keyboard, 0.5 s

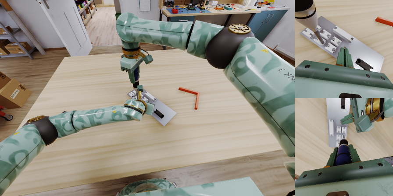R -60 336 394, 0 100 1, -45 1 -89, 33. L 0 480 346, 26 71 66, 93 0 -36, 2. Base. Camera 520, 0 78 63, 100 0 0

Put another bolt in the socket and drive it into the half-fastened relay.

R> a1 w2 x10 L> x2
